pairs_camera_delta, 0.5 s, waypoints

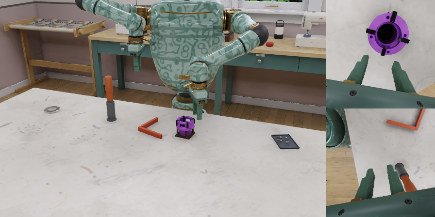R -119 -188 1591, 2 92 40, -21 40 -89, 27. L 147 25 1463, 1 92 39, -20 -38 90, 48. Base. Camera 705, -1 -92 -40

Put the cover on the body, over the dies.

R: position x=+0 y=+0 z=+0 | L: position x=-22 y=+0 z=-2 rotation rx=+0.3 ry=-21.5 rz=-9.8 grip=+55 | base forward=+0 left=+0 turn_left=+0.0
